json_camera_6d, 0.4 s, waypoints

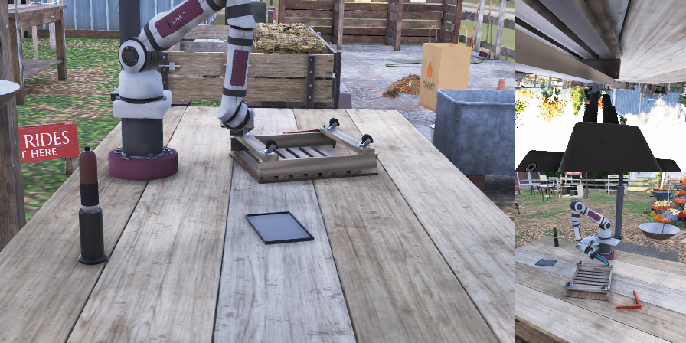R -41 -120 1765, 7 7 100, -100 -4 7, 6. Camera 475, 2 -96 -28
{"arm": {"position": [-0.041, -0.120, 1.765], "rotation": [-0.041, 0.997, -0.064, -0.997, -0.037, 0.069], "gripper": 0.006}}

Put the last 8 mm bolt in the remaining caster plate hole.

{"arm": {"position": [-0.041, -0.115, 1.766], "rotation": [-0.045, 0.997, -0.056, -0.997, -0.041, 0.068], "gripper": 0.004}}
